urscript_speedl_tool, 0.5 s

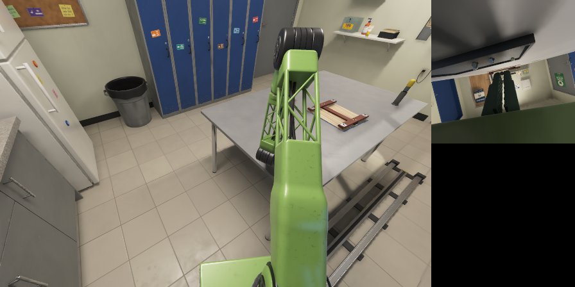R 408 719 745, 63 45 63, -71 0 71, 6. Base. Head -5 42. Camera 748, 0 67 74, 100 0 0

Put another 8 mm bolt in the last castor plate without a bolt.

speedl(in_tool([0.034, -0.002, 0.015, 0.00, 0.00, 0.00]), a=5)
rq_move(241)
set_base([0.000, 0.000, 0.000])
set_head([0.00, 0.00])
